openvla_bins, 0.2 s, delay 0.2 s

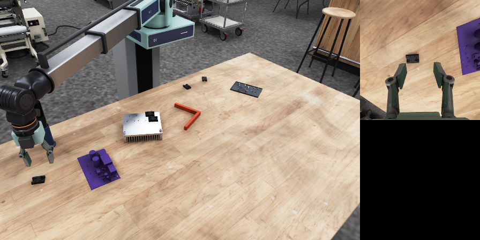R -445 126 856, -3 79 61, 97 -11 20, 56. Base. Camera 723, 4 -79 -61

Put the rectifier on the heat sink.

128 135 131 128 128 128 148 128 128 128
